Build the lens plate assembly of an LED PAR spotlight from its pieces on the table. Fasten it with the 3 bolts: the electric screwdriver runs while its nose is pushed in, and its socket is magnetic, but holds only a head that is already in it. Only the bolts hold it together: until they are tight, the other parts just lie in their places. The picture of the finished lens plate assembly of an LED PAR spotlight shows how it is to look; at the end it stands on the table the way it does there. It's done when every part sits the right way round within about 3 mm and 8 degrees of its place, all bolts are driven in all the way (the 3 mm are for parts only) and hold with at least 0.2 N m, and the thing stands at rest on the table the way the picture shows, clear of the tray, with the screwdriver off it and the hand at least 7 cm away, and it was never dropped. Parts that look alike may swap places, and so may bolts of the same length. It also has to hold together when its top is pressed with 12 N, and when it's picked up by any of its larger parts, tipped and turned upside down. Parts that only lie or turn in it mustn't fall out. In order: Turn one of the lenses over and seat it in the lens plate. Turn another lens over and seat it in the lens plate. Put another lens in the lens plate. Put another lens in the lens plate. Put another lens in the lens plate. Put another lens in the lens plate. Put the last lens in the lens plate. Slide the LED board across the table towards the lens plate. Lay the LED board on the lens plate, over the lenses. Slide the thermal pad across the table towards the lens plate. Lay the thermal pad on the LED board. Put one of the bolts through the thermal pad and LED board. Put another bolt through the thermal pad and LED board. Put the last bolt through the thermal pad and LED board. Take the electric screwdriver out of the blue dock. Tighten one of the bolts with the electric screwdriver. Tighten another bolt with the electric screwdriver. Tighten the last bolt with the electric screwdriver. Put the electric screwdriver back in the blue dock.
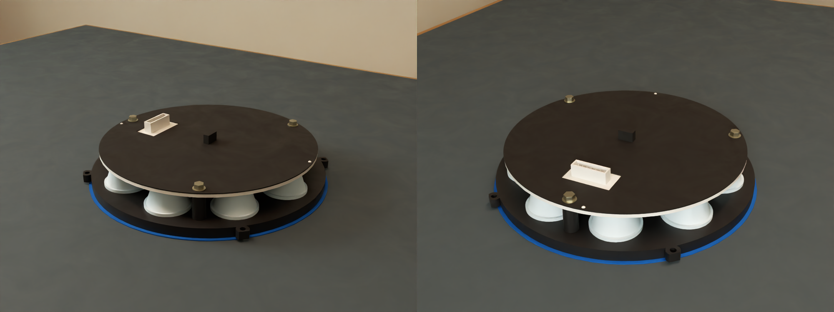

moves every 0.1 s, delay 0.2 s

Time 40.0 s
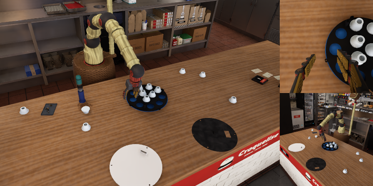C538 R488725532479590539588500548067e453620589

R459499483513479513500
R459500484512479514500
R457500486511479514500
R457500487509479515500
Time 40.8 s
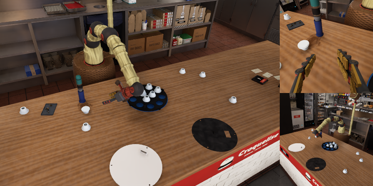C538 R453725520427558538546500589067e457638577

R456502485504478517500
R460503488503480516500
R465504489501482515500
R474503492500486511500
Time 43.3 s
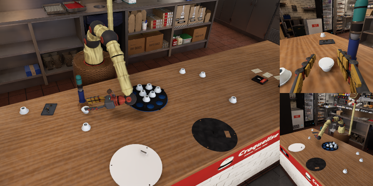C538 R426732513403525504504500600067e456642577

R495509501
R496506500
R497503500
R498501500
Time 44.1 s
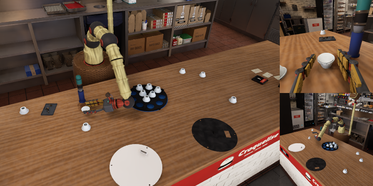C538 R423738513403525503503500600067e455645575

hold
hold
hold
hold
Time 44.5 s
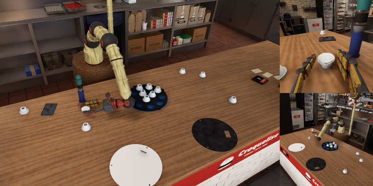C538 R423738513403524503503500600057e455645575

hold
hold
R499499501500500500492
hold
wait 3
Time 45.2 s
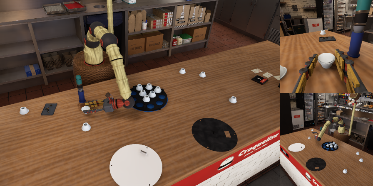C538 R423738513403524503503500600054e455645575

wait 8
R499497501
R500494500
R502489500500500498500
R507484500500501494500
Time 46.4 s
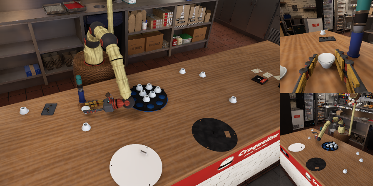C538 R423737513403524503503500600053e455645576

R515482500499502488500
R525484499499503482500
R532488499500504477500
R535491500500504474500
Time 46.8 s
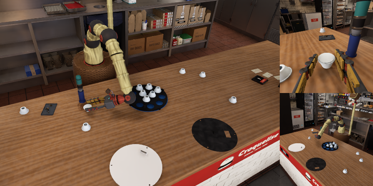C538 R430731512408539505505500600053e454635579

R534493501499504473500
R533495501498504472500
R533496501498504472500
R534496500498504472500
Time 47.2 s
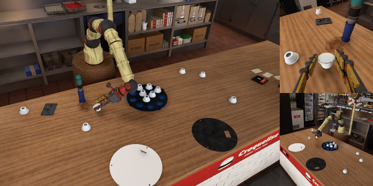C538 R445729512429570508511500599053e451623585

R534498501498504472500
R534500501497504472500
R534501501496504473500
R534501501496504473500
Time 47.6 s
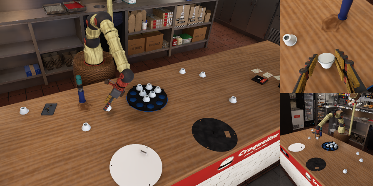C538 R460729511462592507517500599053e445614590

R534501502496504472500e483493509
R532502502496504472500
R530504503496504473500
R532503503495504473500
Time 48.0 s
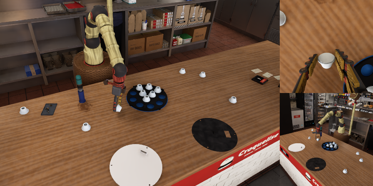C538 R474730511499600500523500597053e438609595

R532506503494503474500
R529508502494503477500
R521509501496503483500
R511510500498502490500
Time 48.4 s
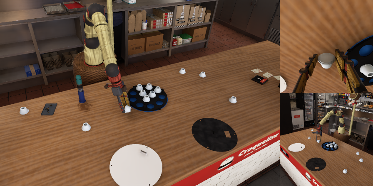C538 R488733511533594490528500596053e433607599

R502510501499500495500
R498507501
R496503501500500499500
R495502502
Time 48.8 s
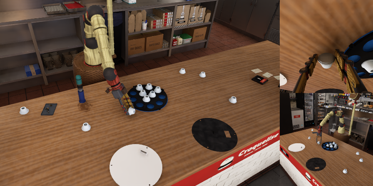C538 R491737511542590488529500596053e432610598

R494503503500500501500
R494503503501500504500
R495503503503500508500
R496504502504500512500
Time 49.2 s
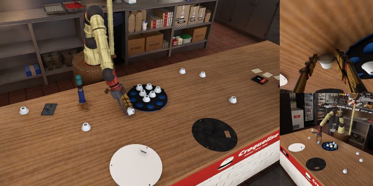C538 R489737511541590487529500596054e432609598

R497504502504500515500
R498504502504500517500
R498505502505500518500
R498506501505500518500
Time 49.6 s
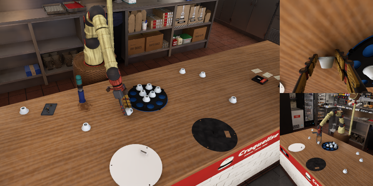C538 R488738512523597493529500596054e437610596

R498507501504500515500
R498507501502500510500
R498506502501500506500
R498504502
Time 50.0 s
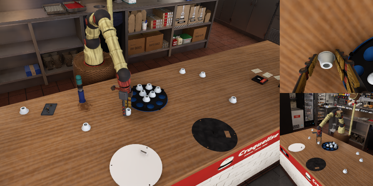C538 R487740512503600500529500596054e445614592

hold
hold
R499500501501500500514
R499500501501500500510
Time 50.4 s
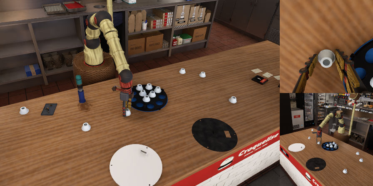C538 R487741512501600500529500596053e445615591

R499500501
hold
hold
hold
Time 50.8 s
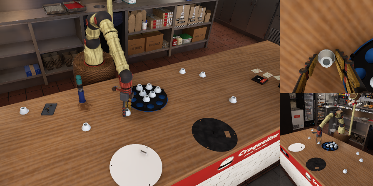C538 R487742512501600500529499596056e445615591

hold
hold
R499498500
R500497500
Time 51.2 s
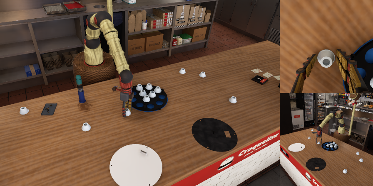C538 R487742512501600500529499596063e446616591

R501495500
R502492500
R502491499
R502493499
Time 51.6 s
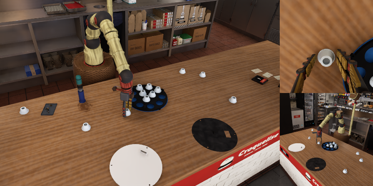C538 R488741512501600501529499596064e446615591

R501495500
hold
hold
hold
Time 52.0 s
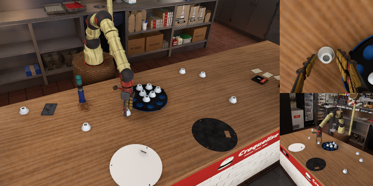C538 R489739512501600501529499596064e446615592

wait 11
R498498501
hold
R497498501
hold
R498499501
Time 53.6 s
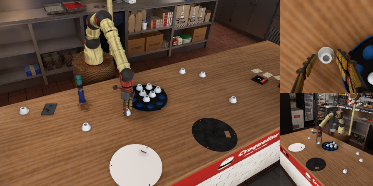C538 R488739512501600501529499596064e446615592

R499499501499500501460
R499499501499500501460
R499498501500500500460
hold
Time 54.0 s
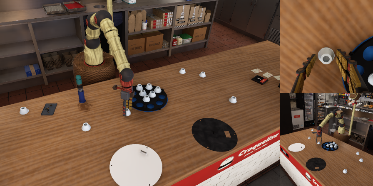C538 R488739512500600500529500596062e446614592

R499499500500500500464
hold
R499499501
hold
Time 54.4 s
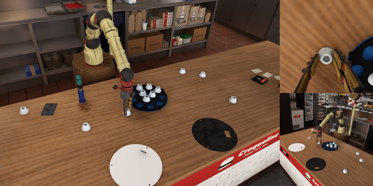C538 R488739512500600500529500596044e446615592

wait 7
R499498500
R499495500
R500491501500501499500
R502486504500503499500
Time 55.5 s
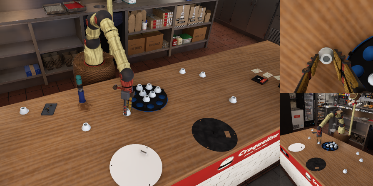C538 R488739512500600500529500596044e446614592

R506483509500506500500
R514481516500511500500
R521481523500516500500
R527483529500520500500
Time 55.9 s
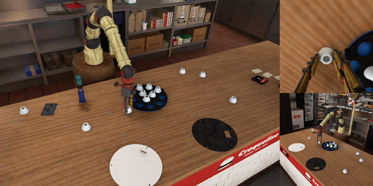C538 R492733515500600500538500593044e446611596

R529486531500522500500
R527490529501521500500
R523495524501518499500
R516501517501512499500
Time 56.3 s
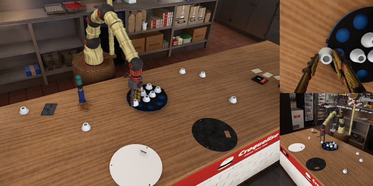C538 R504727527499600499564501577044e451607603

R509506511500507499500
R504507505
R500504501500501499500
hold
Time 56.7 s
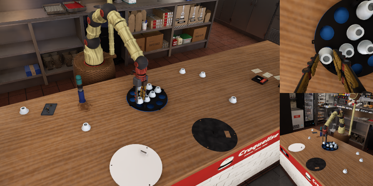C538 R510730532500600500573500568044e453608605

R498499501
R499498501
hold
hold
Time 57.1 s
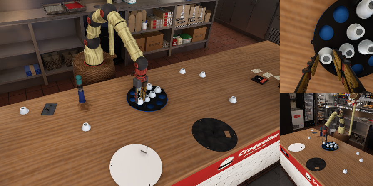C538 R509730532500600500573500568044e453608605

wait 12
R499501500501500501500
R498504500502500502500
R498508500503500503500
R498509501503500503500
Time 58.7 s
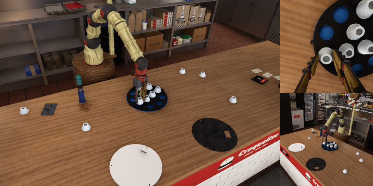C538 R509731532499600501573500568044e454609603

R499508501502500502500
R500505500501500501500
R501502500500500500500
R501500499
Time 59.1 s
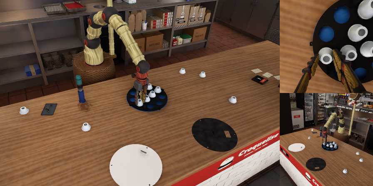C538 R509735532496600505573500568044e456612601

R501500499
R501500498499500499500
R501500498499500498500
R501500499498500498500
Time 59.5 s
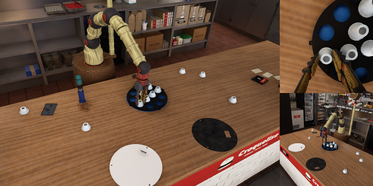C538 R510736532496600505573500568044e457613600

R500500499498500498500
R500500499498500497500
R500500500498500497500
R499500500498500498500
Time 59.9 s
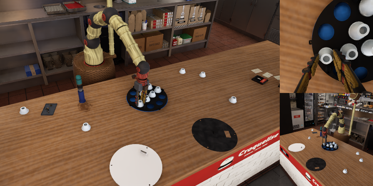C538 R510736531498600502573500568044e456612601

R499500501
R499499501499500499500
hold
hold
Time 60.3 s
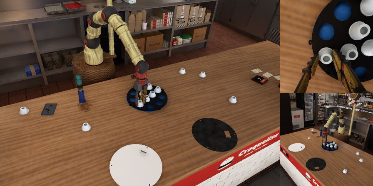C538 R510736531500600501573500568044e455611602

hold
hold
hold
hold
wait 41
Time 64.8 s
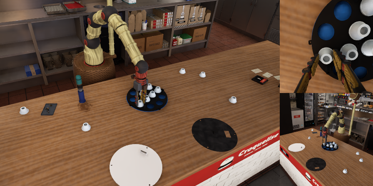C538 R510736532500600500573500568044e455611602

hold
hold
hold
hold
hold
R499499501500500500514
R499499501500500500513
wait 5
R499497500
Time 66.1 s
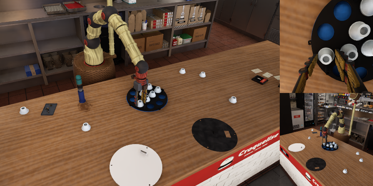C538 R510736532500600500573500568057e455611602

R499494500
R499489500
R497485499500500500511
R491483495
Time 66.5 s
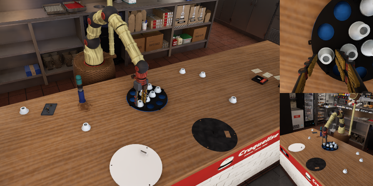C538 R510735532500600500573500568057e455610603

R484482489500501500500
R474484482500503499500
R466487476500504499500
R461491472500504500500
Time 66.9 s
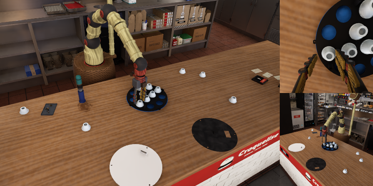C538 R506729529500600500574500567057e450607603

R462495471500503501500
R461497471500503501500
R459497471499504500500
R458497471499504500500
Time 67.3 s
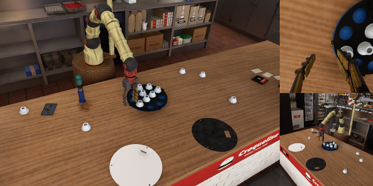C538 R490726517500600501577499564068e443607598

R458499471500504501500
R459501472500504501500
R459500473499504500500
R459498474499504500500
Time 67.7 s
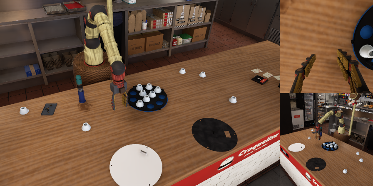C538 R472726505500600501581499559068e435609592

R460498473499504501500
R461499471500504501500
R461501469500504500500
R460501468499503500500
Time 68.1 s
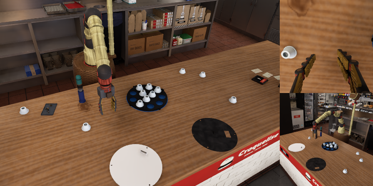C538 R455726494500600500584500554068e428612585

R459503470499503501500
R462503474499504501500
R467503479
R476503486499502500500
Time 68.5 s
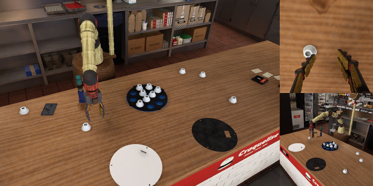C538 R437728481500600501587499550068e421619577

R484502491499502500500
R492500496
hold
hold
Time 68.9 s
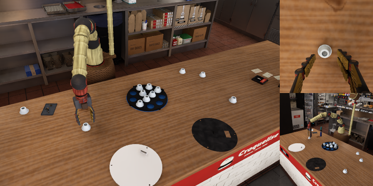C538 R427729476501600500588499547068e417622574

hold
hold
hold
hold
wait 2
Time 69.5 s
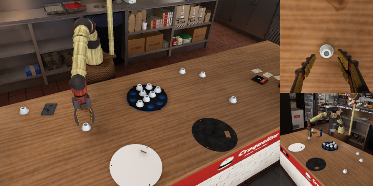C538 R427729475501600500588500547068e417622574

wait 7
R500500502
R500503502
R500507502
R500509503
R500512503
R500513502
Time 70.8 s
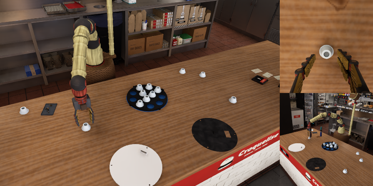C538 R427732476501600500588500547068e417623574

R500512502
R500508502
R500504502
R500501502
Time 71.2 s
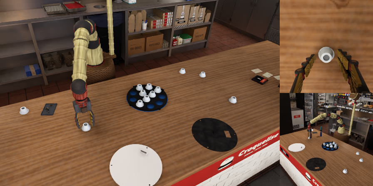C538 R427738476501600500588500547068e417625572

hold
R500498501500500501460
R500498501500500501460
R500498501500500500460
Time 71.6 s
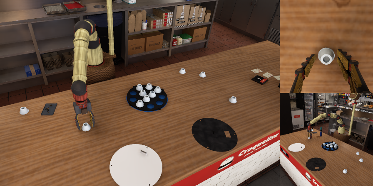C538 R427739476500600500588500547068e417626572

hold
R500498502500500500460
hold
hold
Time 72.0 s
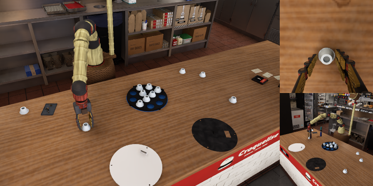C538 R427739476500600500588500547048e417626572

hold
hold
hold
hold
